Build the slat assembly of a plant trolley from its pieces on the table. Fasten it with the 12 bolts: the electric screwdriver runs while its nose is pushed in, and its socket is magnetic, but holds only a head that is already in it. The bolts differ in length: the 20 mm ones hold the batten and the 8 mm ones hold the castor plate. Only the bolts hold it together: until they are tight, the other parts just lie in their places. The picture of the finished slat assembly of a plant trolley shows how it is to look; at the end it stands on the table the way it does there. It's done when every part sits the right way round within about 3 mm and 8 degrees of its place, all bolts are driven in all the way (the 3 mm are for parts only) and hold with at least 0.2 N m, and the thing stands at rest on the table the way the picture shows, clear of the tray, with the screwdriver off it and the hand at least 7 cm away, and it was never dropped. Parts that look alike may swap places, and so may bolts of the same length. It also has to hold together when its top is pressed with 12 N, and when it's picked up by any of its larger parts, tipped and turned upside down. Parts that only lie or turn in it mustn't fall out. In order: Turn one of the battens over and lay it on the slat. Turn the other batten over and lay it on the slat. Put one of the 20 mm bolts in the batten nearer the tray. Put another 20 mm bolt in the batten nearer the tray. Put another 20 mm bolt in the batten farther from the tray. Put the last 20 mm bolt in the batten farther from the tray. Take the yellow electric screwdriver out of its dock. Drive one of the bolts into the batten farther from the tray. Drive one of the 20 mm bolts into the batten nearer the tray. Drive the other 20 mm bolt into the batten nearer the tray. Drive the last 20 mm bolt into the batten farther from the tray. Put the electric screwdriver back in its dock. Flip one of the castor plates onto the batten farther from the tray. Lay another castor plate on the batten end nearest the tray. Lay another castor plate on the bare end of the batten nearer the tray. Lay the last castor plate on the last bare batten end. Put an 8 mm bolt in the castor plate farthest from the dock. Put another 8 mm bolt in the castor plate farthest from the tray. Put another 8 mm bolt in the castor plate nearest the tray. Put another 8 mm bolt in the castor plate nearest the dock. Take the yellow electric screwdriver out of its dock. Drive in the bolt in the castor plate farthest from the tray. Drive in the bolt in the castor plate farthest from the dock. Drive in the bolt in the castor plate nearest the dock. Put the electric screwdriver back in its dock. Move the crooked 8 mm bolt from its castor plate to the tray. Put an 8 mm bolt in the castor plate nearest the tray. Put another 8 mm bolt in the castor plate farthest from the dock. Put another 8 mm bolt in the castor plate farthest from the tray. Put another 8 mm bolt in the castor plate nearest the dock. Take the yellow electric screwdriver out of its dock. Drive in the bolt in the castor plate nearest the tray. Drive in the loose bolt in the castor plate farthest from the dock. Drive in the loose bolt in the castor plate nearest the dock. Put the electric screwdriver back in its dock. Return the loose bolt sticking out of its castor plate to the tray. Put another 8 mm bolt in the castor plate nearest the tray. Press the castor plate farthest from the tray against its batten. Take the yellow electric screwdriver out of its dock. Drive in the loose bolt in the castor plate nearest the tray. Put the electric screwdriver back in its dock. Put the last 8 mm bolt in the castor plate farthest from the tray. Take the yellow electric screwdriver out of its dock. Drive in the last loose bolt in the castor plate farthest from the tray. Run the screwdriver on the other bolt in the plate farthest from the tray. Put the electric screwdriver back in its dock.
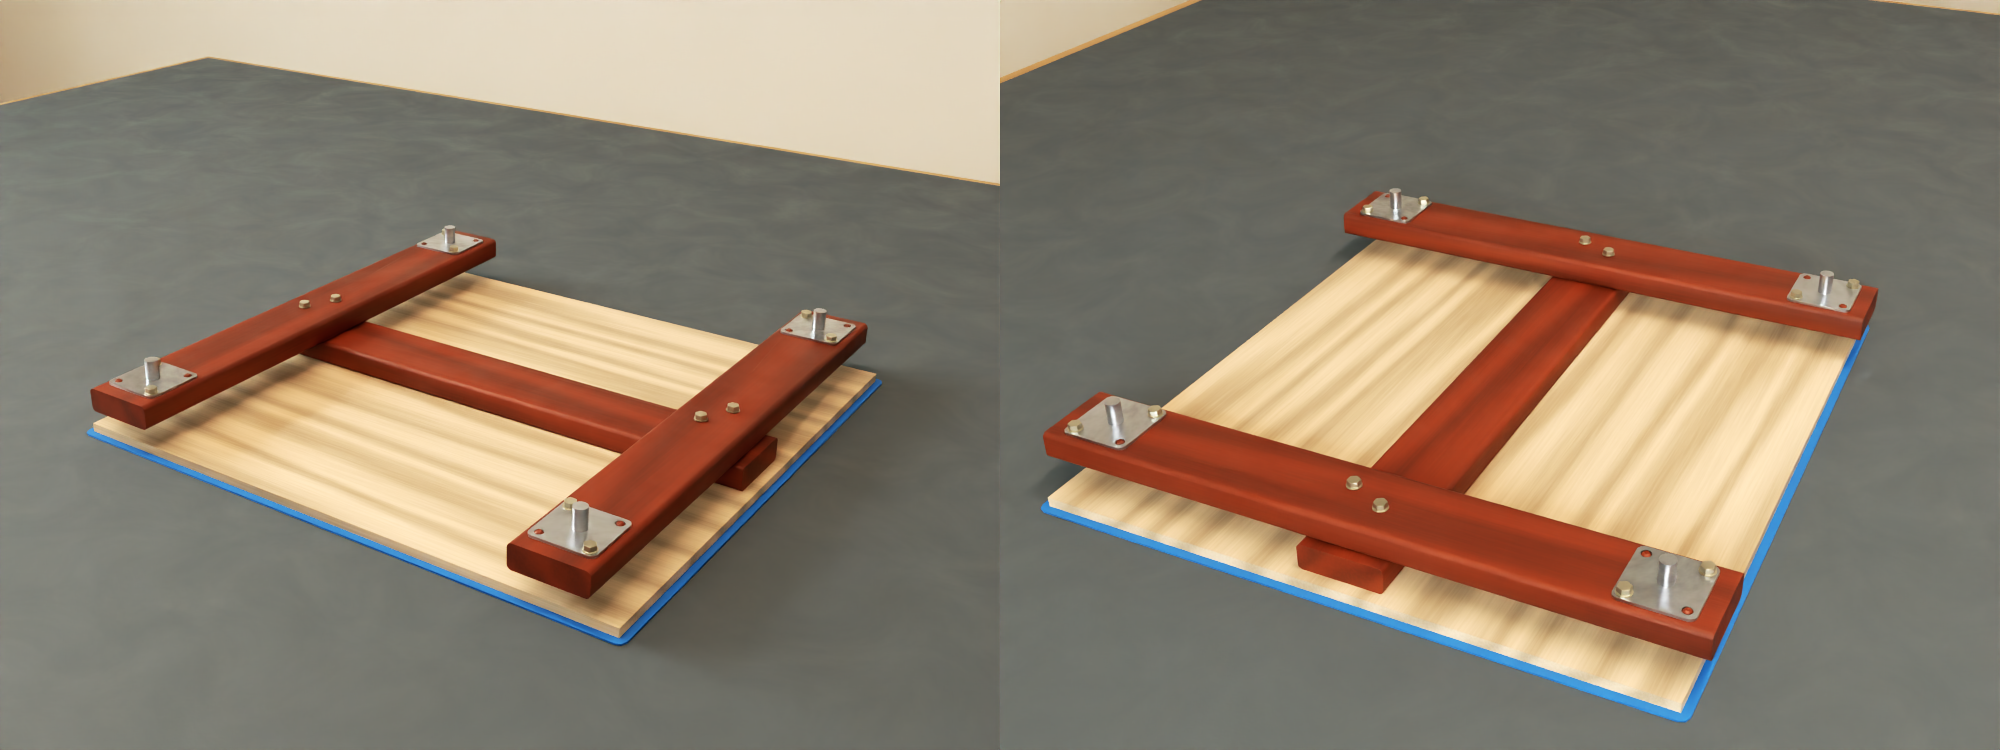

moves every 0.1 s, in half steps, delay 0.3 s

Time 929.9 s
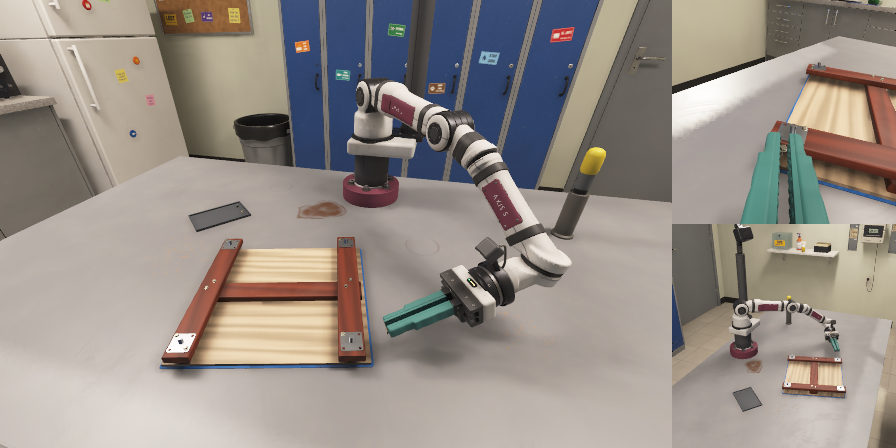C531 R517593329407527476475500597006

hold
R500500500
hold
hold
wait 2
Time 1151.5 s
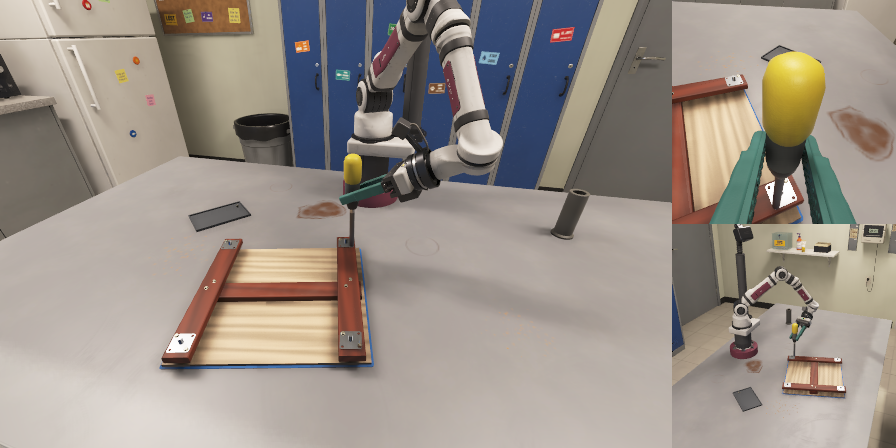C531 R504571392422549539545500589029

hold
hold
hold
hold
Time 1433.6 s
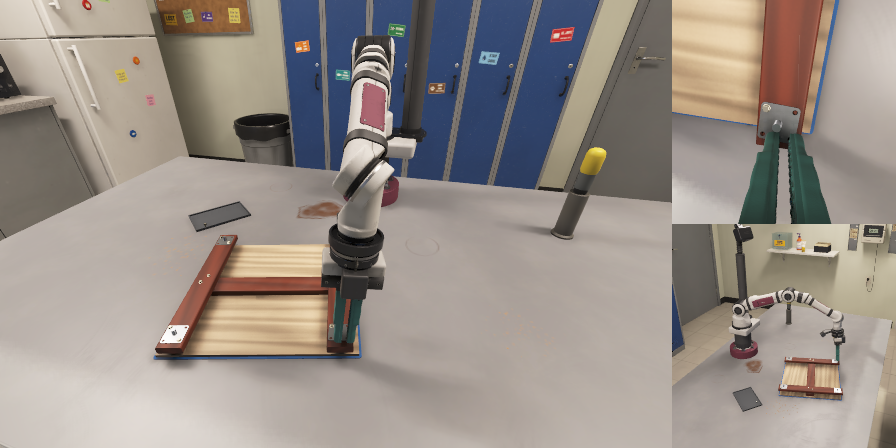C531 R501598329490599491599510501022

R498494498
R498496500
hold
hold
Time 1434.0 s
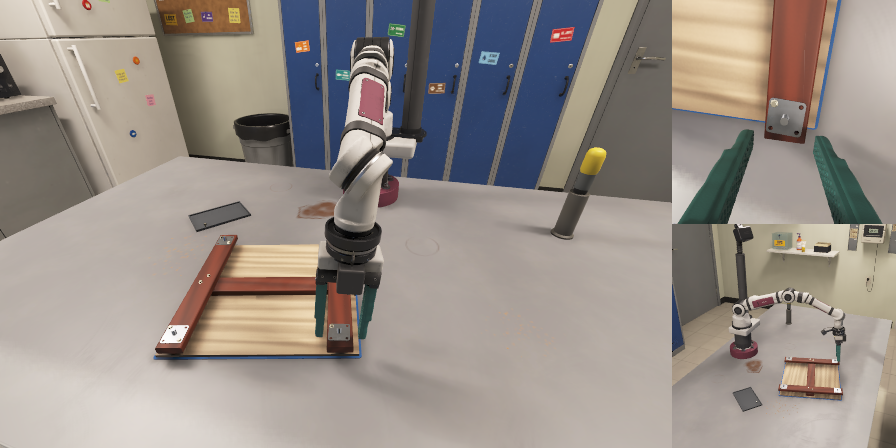C531 R500595328490599494599510500052

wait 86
R500500500500500500495
R500504500
R500510500500502500494
R502516502
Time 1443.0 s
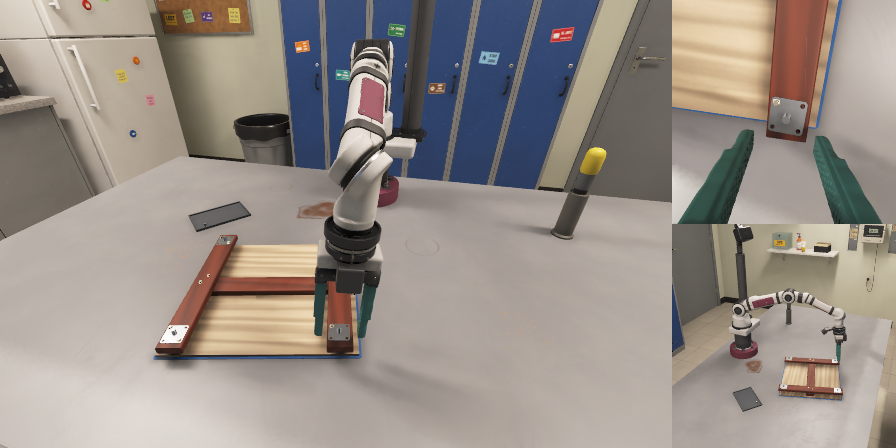C531 R499595328490599494599511501052

R502520502500502500500
R502516502
R500510500
R500508500
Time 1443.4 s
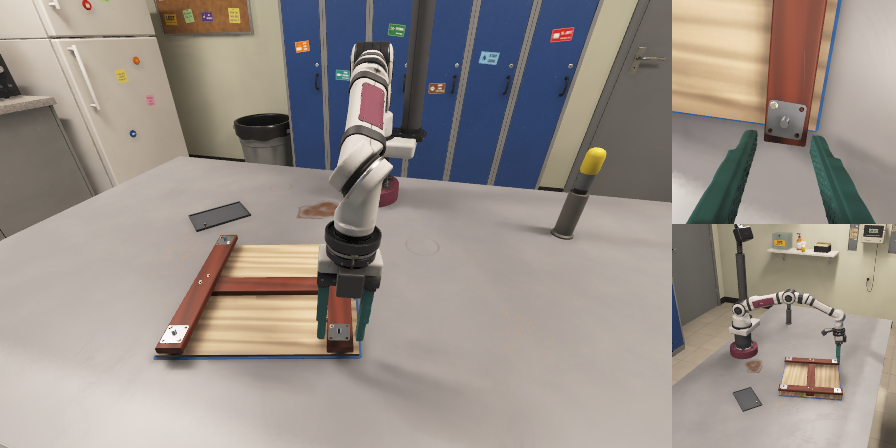C531 R500598329489599494599511499046

R500506500
R500504500
R500504500
hold
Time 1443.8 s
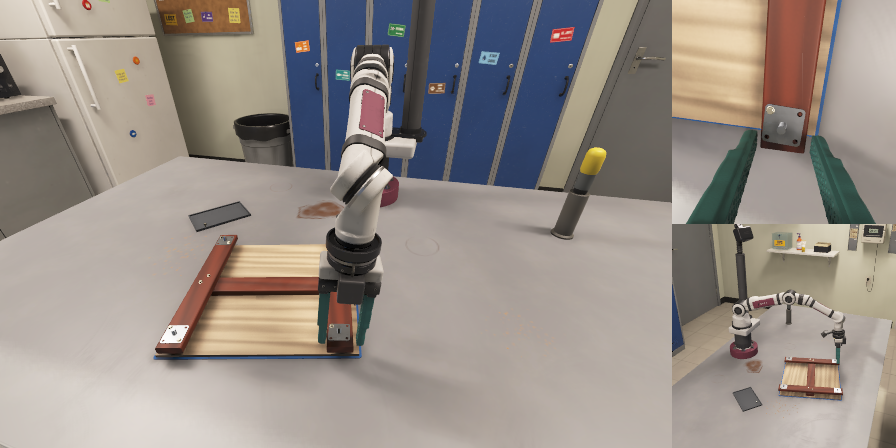C531 R500600329489599494599511499046

hold
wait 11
R500500500500500500490
hold
hold
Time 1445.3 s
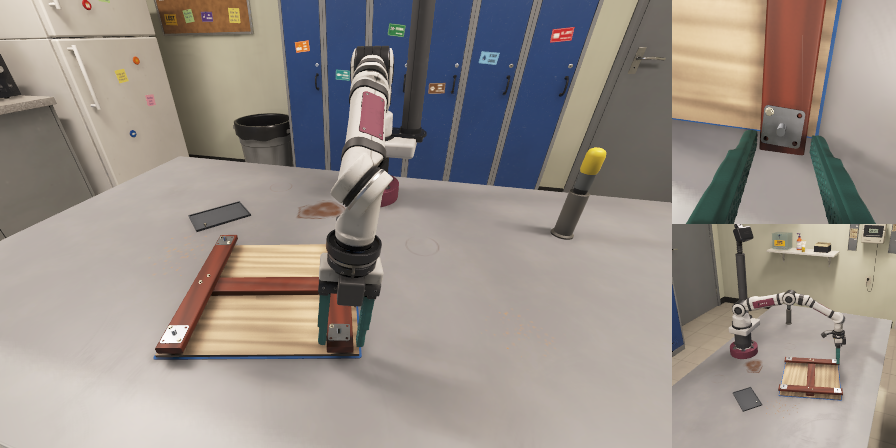C531 R500601329489599494599511499046

hold
hold
hold
hold
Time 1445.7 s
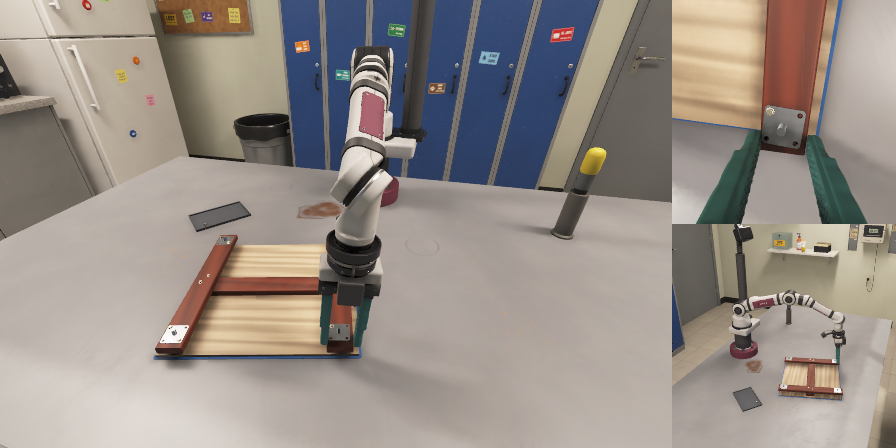C531 R500601329489599494599511499039

hold
hold
hold
hold
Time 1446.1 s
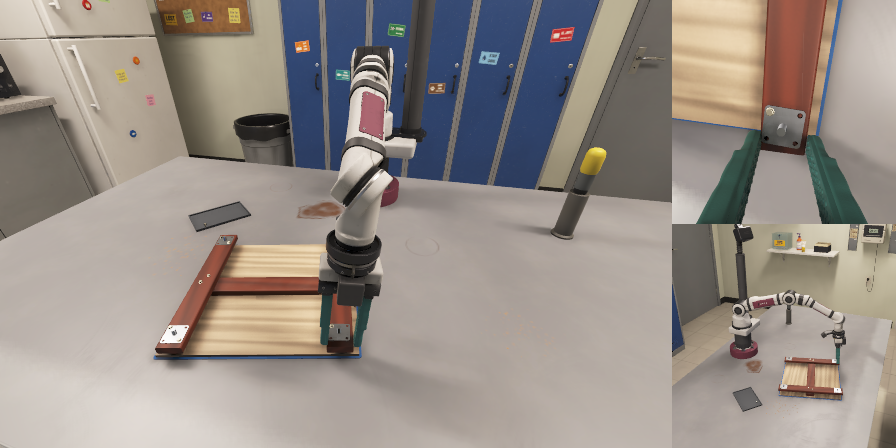C531 R500601329489599494599511499039

hold
hold
hold
hold
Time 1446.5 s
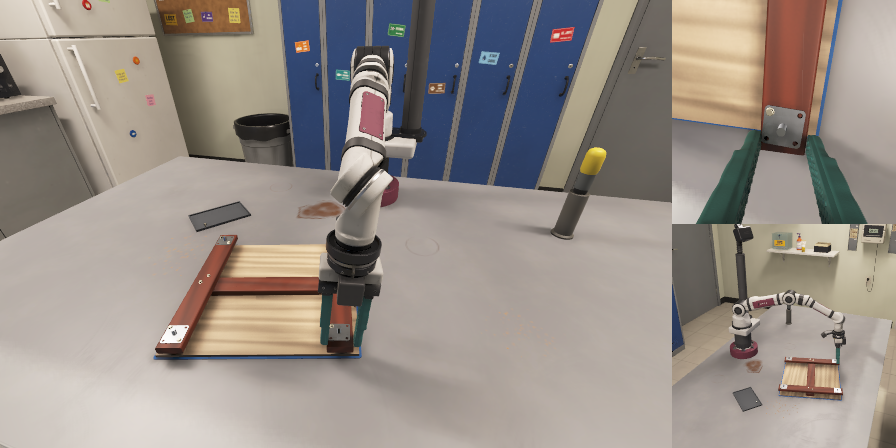C531 R500601329489599494599511499039

hold
hold
hold
hold
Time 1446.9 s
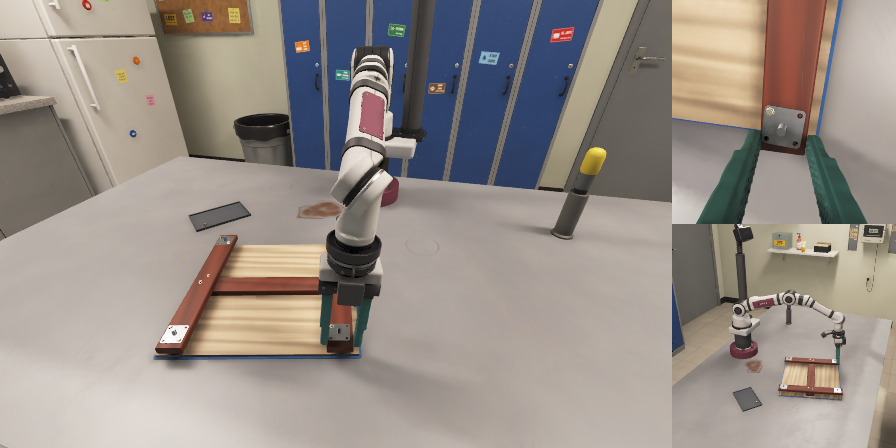C531 R500601329489599494599511499039

hold
hold
hold
hold
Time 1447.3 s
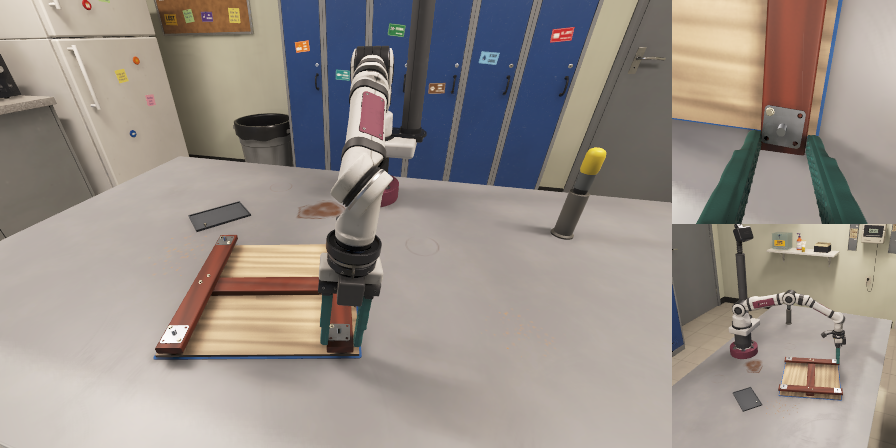C531 R500601329489599494599511499039

hold
hold
hold
hold
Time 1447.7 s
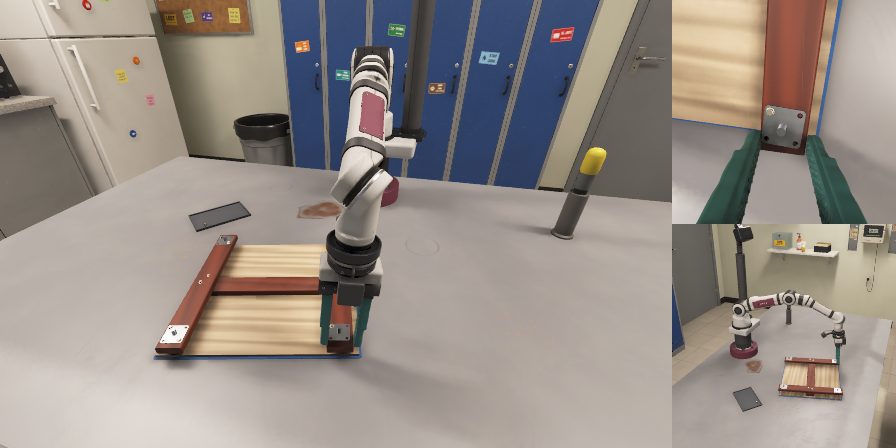C531 R500601329489599494599511499039

hold
hold
hold
hold
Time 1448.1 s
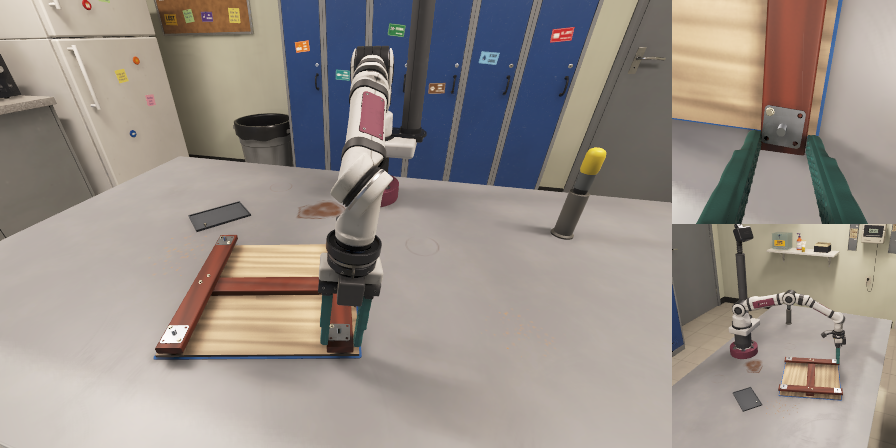C531 R500601329489599494599511499039

hold
hold
hold
hold
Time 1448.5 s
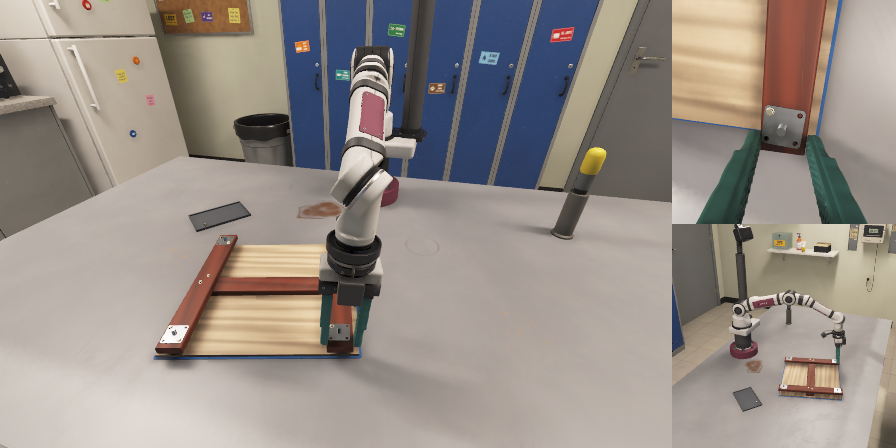C531 R500601329489599494599511499039

hold
hold
hold
hold
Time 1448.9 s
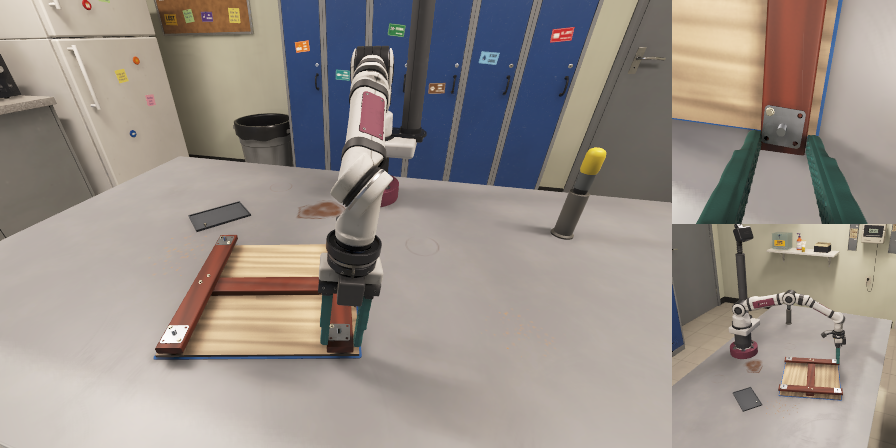C531 R500601329489599494599511499039

hold
hold
hold
hold
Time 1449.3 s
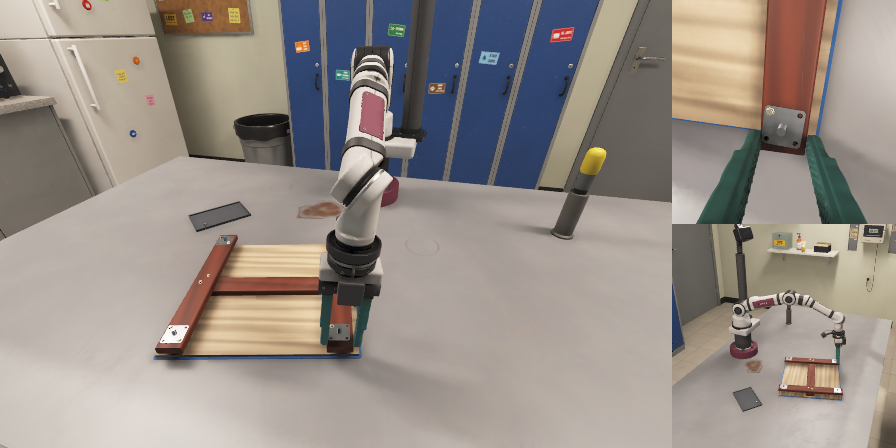C531 R500601329489599494599511499039

hold
hold
hold
hold
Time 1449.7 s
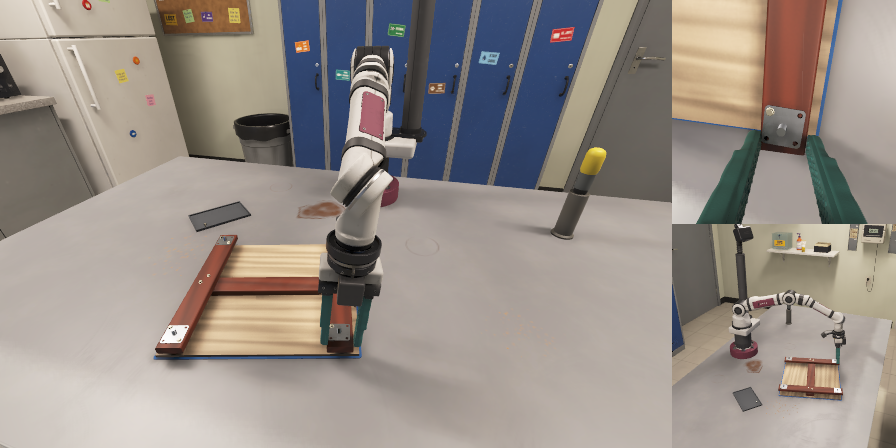C531 R500601329489599494599511499039

hold
hold
hold
hold
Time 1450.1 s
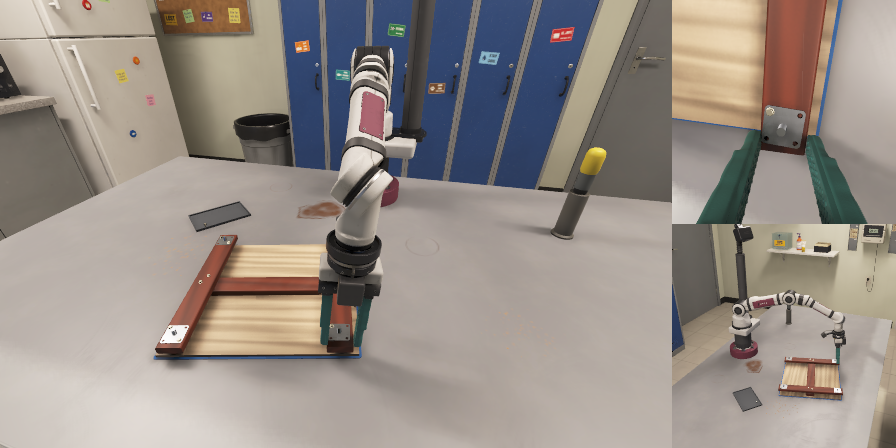C531 R500601329489599494599511499039

hold
hold
hold
R500502500
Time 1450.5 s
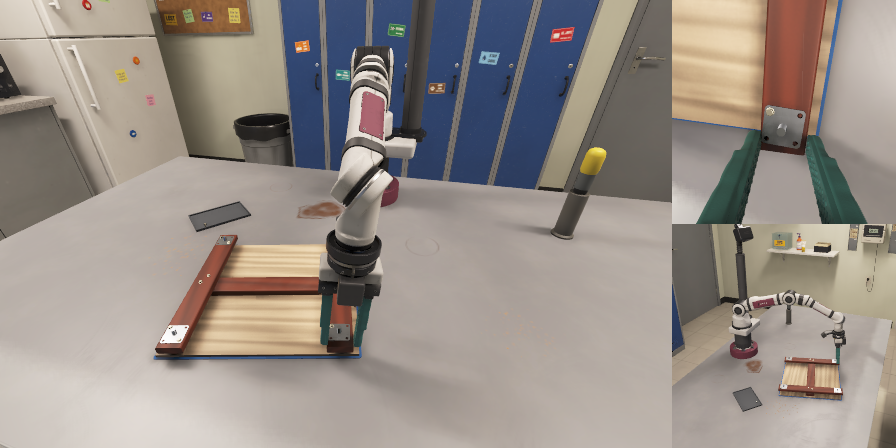C531 R500601329489599494599511499039

hold
hold
R500502500500500500492
hold
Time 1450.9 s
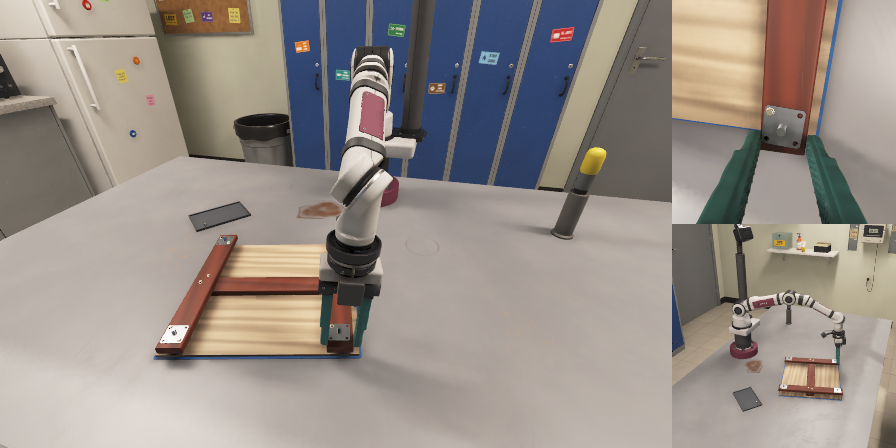C531 R500601329489599494599511499039

hold
hold
hold
hold
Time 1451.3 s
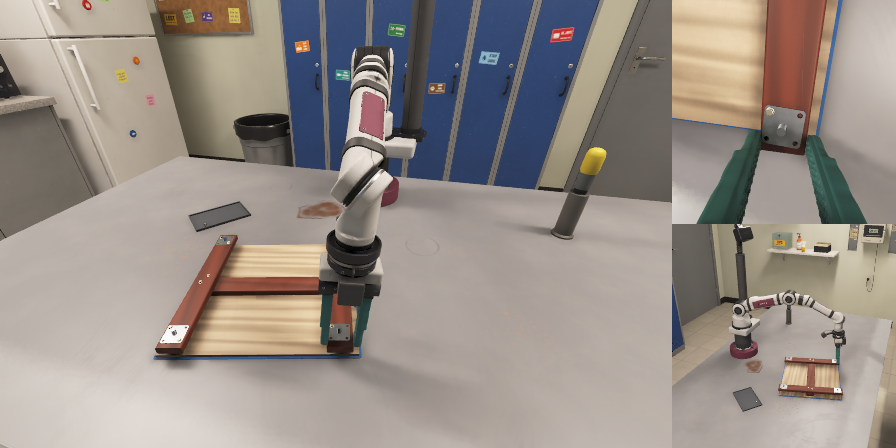C531 R500601329489599494599511499038

hold
hold
hold
hold
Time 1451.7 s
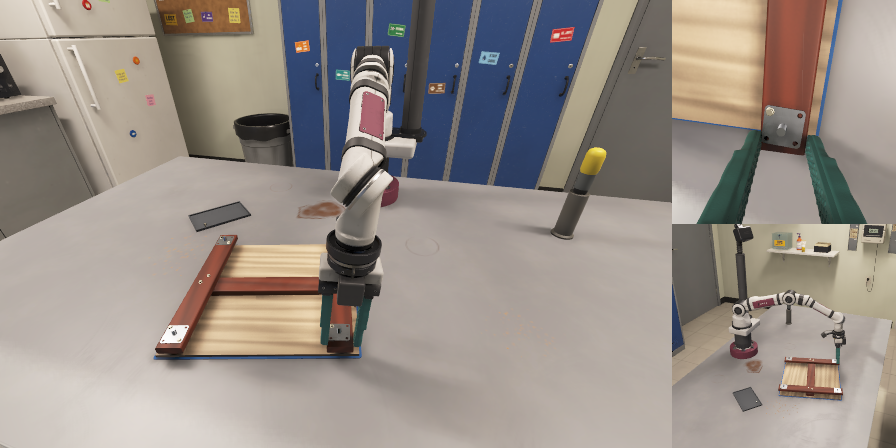C531 R500601329489599494599511499038

hold
hold
hold
hold
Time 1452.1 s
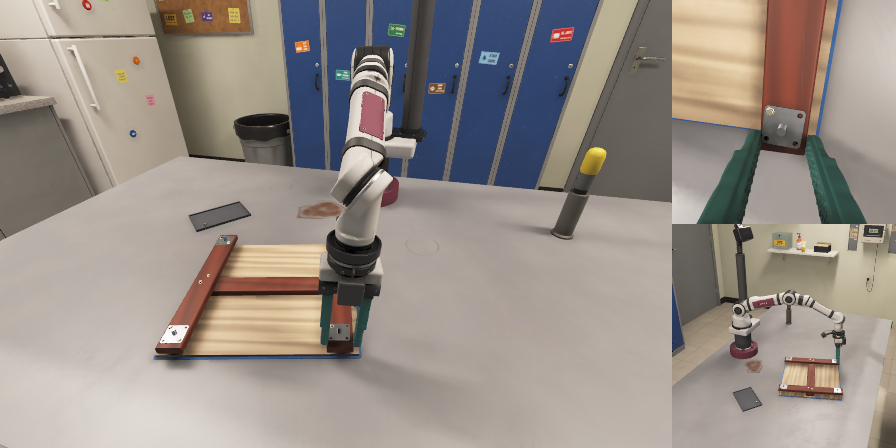C531 R500601329489599494599511499038

hold
hold
hold
hold
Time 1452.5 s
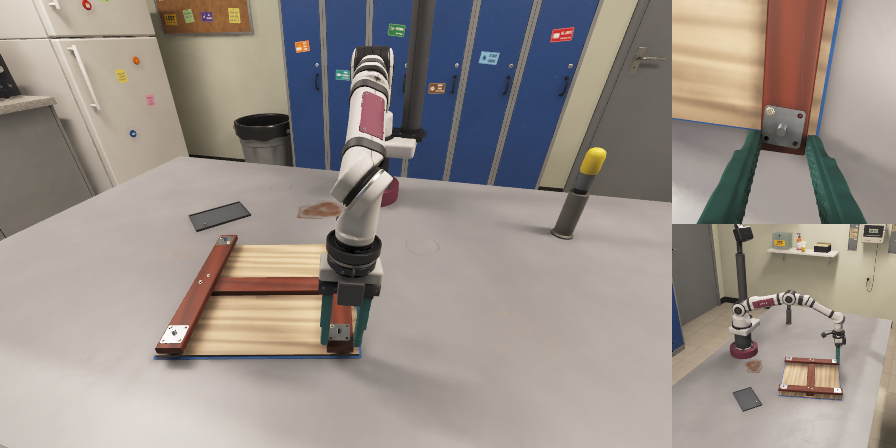C531 R500601329489599494599511499038

hold
hold
hold
hold
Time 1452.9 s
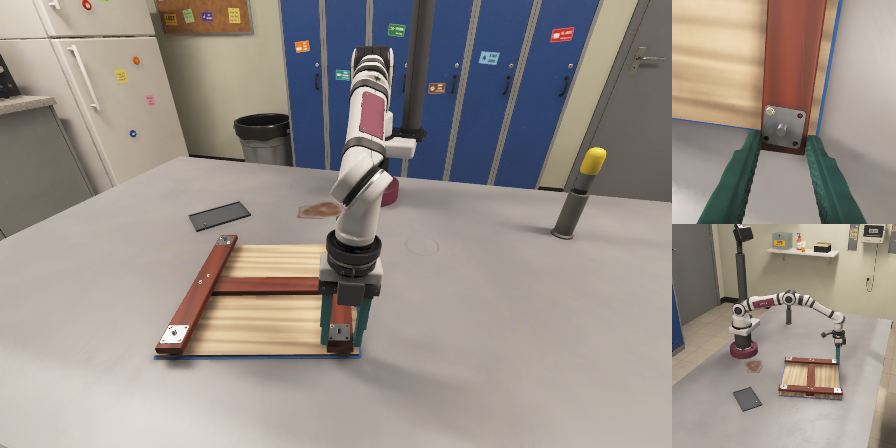C531 R500601329489599494599511499038

hold
hold
hold
hold
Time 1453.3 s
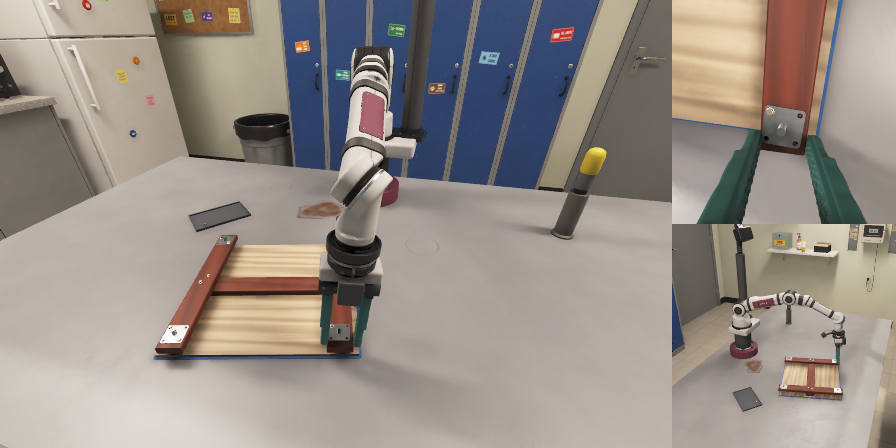C531 R500601329489599494599511499038

hold
hold
hold
hold
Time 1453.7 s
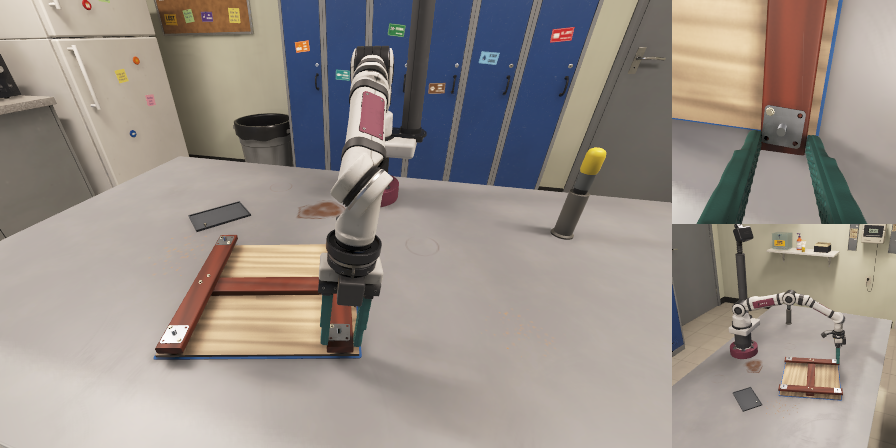C531 R500601329489599494599511499038

hold
hold
hold
hold
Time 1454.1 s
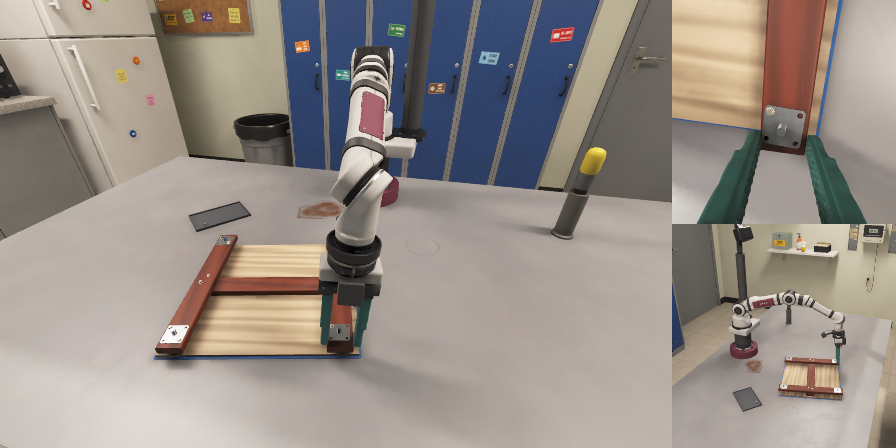C531 R500601329489599494599511499038

hold
hold
hold
hold
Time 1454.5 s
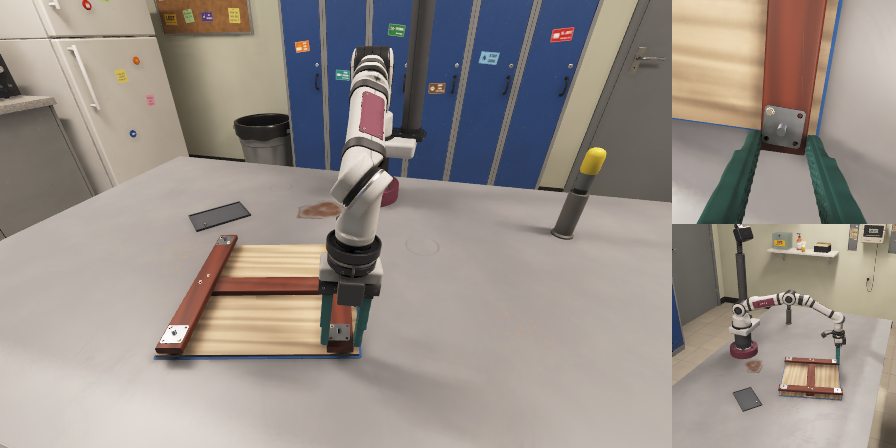C531 R500601329489599494599511499038

hold
hold
hold
hold
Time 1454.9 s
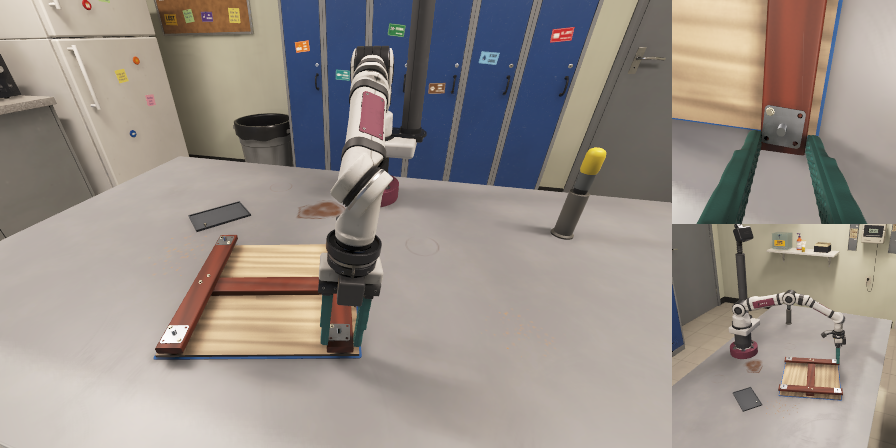C531 R500601329489599494599511499038

hold
hold
hold
hold
